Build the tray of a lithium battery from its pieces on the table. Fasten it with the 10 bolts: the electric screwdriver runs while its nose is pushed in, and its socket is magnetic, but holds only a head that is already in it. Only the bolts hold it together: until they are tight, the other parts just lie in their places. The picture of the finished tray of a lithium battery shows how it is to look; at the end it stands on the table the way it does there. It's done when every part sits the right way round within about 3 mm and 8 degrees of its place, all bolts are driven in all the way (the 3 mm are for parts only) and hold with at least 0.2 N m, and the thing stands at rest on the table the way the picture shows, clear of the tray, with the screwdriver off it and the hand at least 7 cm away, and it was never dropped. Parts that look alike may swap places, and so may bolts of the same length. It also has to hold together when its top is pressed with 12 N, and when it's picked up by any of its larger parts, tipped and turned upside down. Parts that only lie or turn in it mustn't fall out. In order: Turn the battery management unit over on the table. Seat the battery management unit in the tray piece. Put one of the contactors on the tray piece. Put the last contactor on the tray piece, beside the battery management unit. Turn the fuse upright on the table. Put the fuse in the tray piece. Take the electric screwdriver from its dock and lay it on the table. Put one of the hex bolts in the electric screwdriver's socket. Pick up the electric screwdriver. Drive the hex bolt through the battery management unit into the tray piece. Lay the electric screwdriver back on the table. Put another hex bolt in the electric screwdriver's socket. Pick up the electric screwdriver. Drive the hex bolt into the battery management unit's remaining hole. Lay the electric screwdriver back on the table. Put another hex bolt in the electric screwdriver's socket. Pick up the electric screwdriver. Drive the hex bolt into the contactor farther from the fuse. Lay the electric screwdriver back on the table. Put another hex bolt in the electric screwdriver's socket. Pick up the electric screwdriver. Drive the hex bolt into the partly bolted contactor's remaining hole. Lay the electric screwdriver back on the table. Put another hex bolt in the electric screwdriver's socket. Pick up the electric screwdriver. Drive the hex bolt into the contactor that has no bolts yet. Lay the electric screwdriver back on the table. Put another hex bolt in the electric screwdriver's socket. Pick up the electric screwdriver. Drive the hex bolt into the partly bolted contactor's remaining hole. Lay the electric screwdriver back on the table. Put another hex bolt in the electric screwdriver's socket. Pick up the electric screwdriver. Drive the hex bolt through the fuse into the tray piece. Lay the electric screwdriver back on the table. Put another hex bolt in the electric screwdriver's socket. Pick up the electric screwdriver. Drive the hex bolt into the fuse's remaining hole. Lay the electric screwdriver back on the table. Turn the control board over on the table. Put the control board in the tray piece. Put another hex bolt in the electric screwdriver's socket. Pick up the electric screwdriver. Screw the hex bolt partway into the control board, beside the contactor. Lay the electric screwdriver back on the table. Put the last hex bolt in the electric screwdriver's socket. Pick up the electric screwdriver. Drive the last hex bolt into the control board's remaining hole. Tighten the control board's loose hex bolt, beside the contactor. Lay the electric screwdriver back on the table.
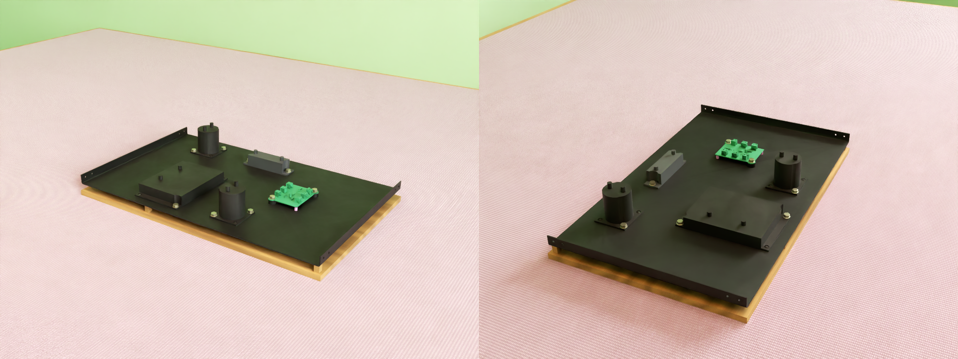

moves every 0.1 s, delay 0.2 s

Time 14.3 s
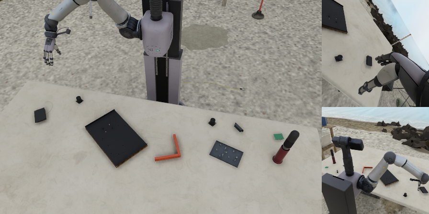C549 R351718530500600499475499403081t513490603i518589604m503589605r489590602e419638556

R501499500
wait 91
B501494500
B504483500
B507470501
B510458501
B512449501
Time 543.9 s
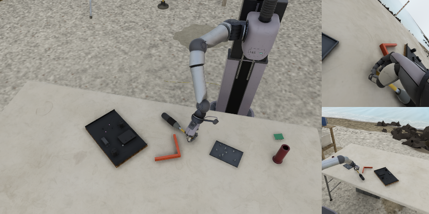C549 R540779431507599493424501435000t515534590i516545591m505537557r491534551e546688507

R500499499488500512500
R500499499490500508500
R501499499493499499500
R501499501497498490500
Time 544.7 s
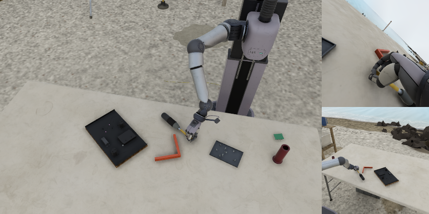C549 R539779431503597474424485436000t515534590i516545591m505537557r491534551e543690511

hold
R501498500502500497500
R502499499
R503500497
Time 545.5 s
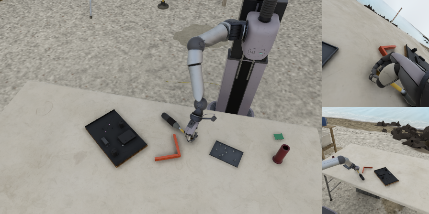C549 R541779430517596480424500435000t514534590i516545591m505537557r491534551e545687509

R503499499i500499500
hold
hold
hold
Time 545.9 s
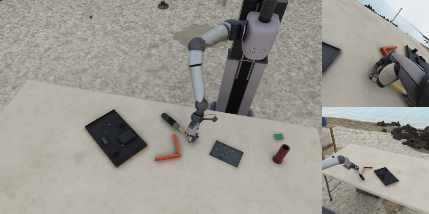C549 R542779429517596480424500435000t515535590i516544591m505537557r491534551e545687509

Ri500499500
hold
hold
Rt500501500
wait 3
R501499500t500501499
R502494499502500502500
R503488498505500504500
R504481497508500507500i500499500
R504477497510500509500
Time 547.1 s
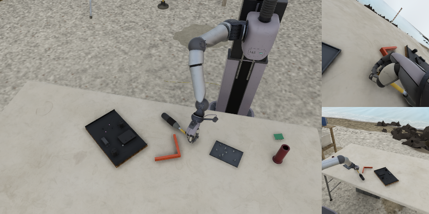C549 R542777429516597482424500435000t515535590i516543591m505537557r491534551e546686508

R504473498512500511500e515480490
R504471499513500512500
R504477500511500509500
hold
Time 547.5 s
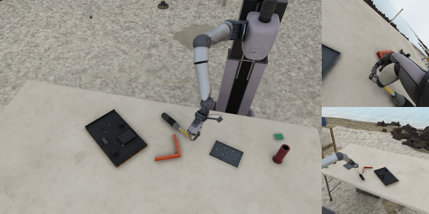C549 R543769428504600495424500435000t515535590i516543591m505537557r491534551e551679504

R502495501503500502500
hold
hold
hold
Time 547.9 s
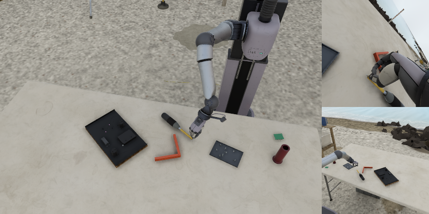C549 R543766428500600501424500435000t515535590i516543591m505537557r491534551e553677503

hold
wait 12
R500499501 B500501500
R498499501 B500503500
R496498502 B500505500
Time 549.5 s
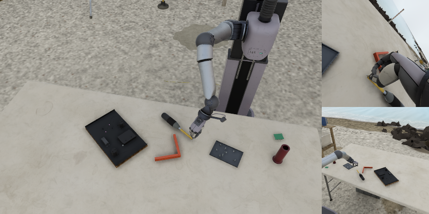C549 R543766428500600501424500435000t515535590i516543591m505537557r491534551e553677503

R493498502 B500507499
R491498503 B500509499
R488499503 B500512499
R487499504 B501513499
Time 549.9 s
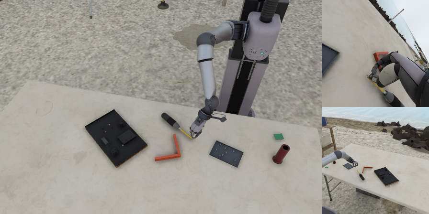C549 R543766428500600501424500435000t515535590i516543591m505537557r491534551e554677503

R485499504 B501514499
R483499504 B500515499
R483499504 B500515499
R484499505500499500500 B500515499
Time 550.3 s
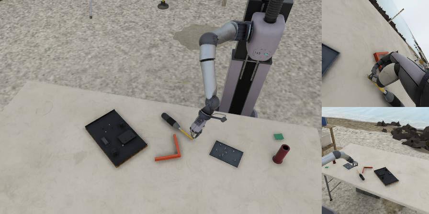C549 R543766428500600501424500435000t515535590i516543591m505537557r491534551e559677504

R484499504 B500515499
R484499504 B500514499
R485499504 B501513499
R486499504 B501511499
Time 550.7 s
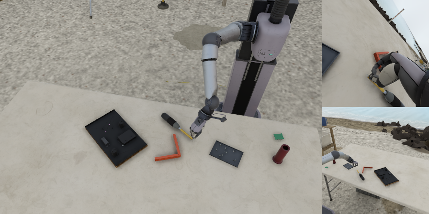C549 R544766428500600501424501435000t515535590i516543591m505537557r491534551e562678504

R489499503 B500509499
R491499503 B500508499
R494499503 B500506499
hold
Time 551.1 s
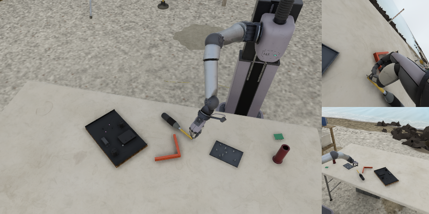C549 R543766428500600501424501435000t515535590i516543591m505537557r491534551e565679505

R499499501
hold
hold
hold
